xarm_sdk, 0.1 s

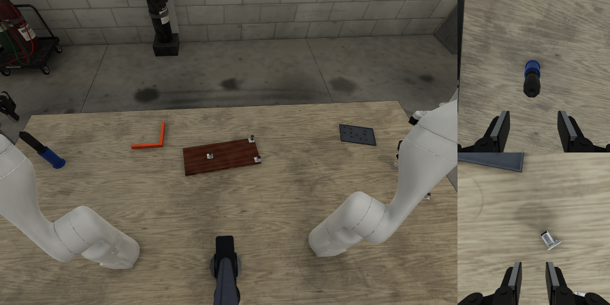R 325 -686 105, 0 0 -100, -6 -100 0, 26. L 419 667 286, 0 0 -100, 22 -98 0, 51. Camera -90 -4 813, 55 -3 -84, -5 -100 0
right.set_servo_cartesian([325.1, -685.5, 105.3, 180.0, -0.1, -3.5])
right.set_gripper_position(258)
left.set_servo_cartesian([418.6, 667.2, 286.0, 179.9, 0.1, 12.5])
left.set_gripper_position(505)

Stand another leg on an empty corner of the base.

right.set_servo_cartesian([322.8, -708.4, 105.3, 180.1, -0.1, -3.9])
left.set_servo_cartesian([418.7, 667.1, 286.1, 179.9, 0.1, 12.5])
